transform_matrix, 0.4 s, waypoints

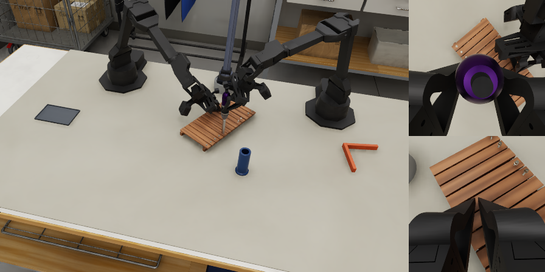R 204 8 35, -32 55 -77, 87 50 0, 4. L 328 45 152, 11 -42 -90, -96 -27 1, 29. Camera 1261 138 887, -72 -12 -69, -21 98 4
right matrix: -0.383 0.865 -0.323 0.204 0.664 0.501 0.555 0.008 0.642 -0.002 -0.767 0.035; gripper: 0.004
left matrix: 0.250 -0.962 0.105 0.328 -0.866 -0.271 -0.420 0.045 0.433 0.014 -0.901 0.152; gripper: 0.029

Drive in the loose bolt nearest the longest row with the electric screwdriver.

right matrix: -0.389 0.863 -0.322 0.204 0.662 0.505 0.554 0.008 0.641 0.002 -0.768 0.035
left matrix: 0.259 -0.960 0.107 0.328 -0.863 -0.280 -0.421 0.045 0.434 0.017 -0.901 0.152; gripper: 0.025
